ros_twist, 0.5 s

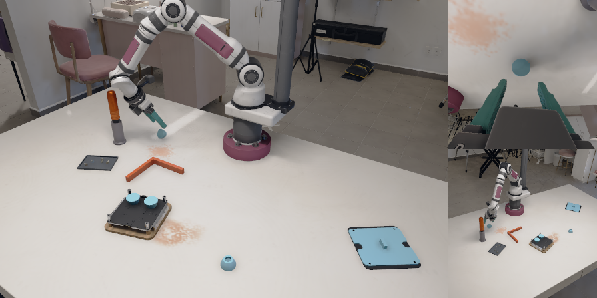R 115 -315 829, -52 9 -85, -21 -98 3, 54. Camera 973 529 1455, -71 -46 -53, -54 84 0

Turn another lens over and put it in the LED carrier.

twist: {linear: {x: 0.001, y: 0.006, z: -0.022}, angular: {x: 0.05, y: 0.03, z: -0.04}}
gripper: {position: 0.054}
